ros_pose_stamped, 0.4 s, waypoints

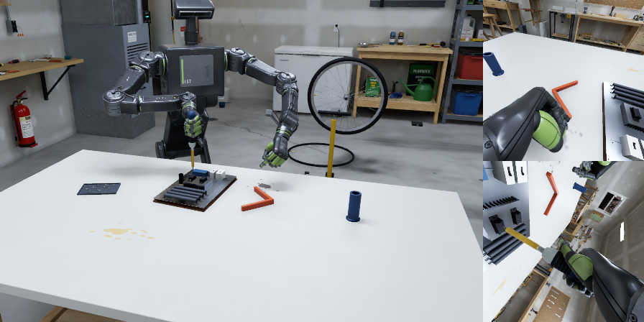R 559 -193 987, 60 -75 -28, 75 65 -12, 0, tips 64 97 77, 21 32 76, 6 29 64, -11 31 68, -27 38 70. L 639 100 857, -17 -62 -77, -98 15 10, 0, tips 21 -44 80, 17 -47 124, 6 -44 74, -10 -40 66, -22 -38 60. Base. Camera 2042 -583 1476, -86 36 -36, 39 92 0
right_pose: {position: {x: 0.5590, y: -0.1926, z: 0.9871}, orientation: {x: 0.299, y: 0.743, z: -0.293, w: 0.522}}
right_gripper: {position: 0.0000}
right_thumb: {thumb_x: 0.0644, thumb_y: 0.0974, thumb_z: 0.0767}
right_index: {index_x: 0.0213, index_y: 0.0321, index_z: 0.0760}
right_middle: {middle_x: 0.0056, middle_y: 0.0288, middle_z: 0.0643}
right_ring: {ring_x: -0.0113, ring_y: 0.0306, ring_z: 0.0679}
right_little: {little_x: -0.0274, little_y: 0.0381, little_z: 0.0704}
left_pose: {position: {x: 0.6385, y: 0.1000, z: 0.8570}, orientation: {x: 0.625, y: -0.701, z: 0.186, w: 0.287}}
left_gripper: {position: 0.0000}
left_thumb: {thumb_x: 0.0215, thumb_y: -0.0441, thumb_z: 0.0804}
left_index: {index_x: 0.0173, index_y: -0.0470, index_z: 0.1241}
left_middle: {middle_x: 0.0061, middle_y: -0.0435, middle_z: 0.0743}
left_ring: {ring_x: -0.0103, ring_y: -0.0401, ring_z: 0.0656}
left_little: {little_x: -0.0222, little_y: -0.0385, little_z: 0.0596}
base: {forward: 0.0000, left: 0.0000, turn_left: 0.000}

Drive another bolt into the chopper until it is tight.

right_pose: {position: {x: 0.5576, y: -0.1995, z: 0.9864}, orientation: {x: 0.301, y: 0.745, z: -0.289, w: 0.520}}
right_gripper: {position: 0.0005}
right_thumb: {thumb_x: 0.0641, thumb_y: 0.0958, thumb_z: 0.0796}
right_index: {index_x: 0.0213, index_y: 0.0314, index_z: 0.0719}
right_middle: {middle_x: 0.0056, middle_y: 0.0311, middle_z: 0.0600}
right_ring: {ring_x: -0.0114, ring_y: 0.0332, ring_z: 0.0629}
right_little: {little_x: -0.0275, little_y: 0.0387, little_z: 0.0681}
left_pose: {position: {x: 0.6374, y: 0.0937, z: 0.8581}, orientation: {x: 0.626, y: -0.702, z: 0.183, w: 0.285}}
left_thumb: {thumb_x: 0.0215, thumb_y: -0.0441, thumb_z: 0.0803}
left_index: {index_x: 0.0169, index_y: -0.0469, index_z: 0.1240}
left_middle: {middle_x: 0.0062, middle_y: -0.0434, middle_z: 0.0750}
left_ring: {ring_x: -0.0103, ring_y: -0.0400, ring_z: 0.0655}
left_little: {little_x: -0.0222, little_y: -0.0384, little_z: 0.0595}
base: {forward: 0.0009, left: 0.0056, turn_left: 0.010}
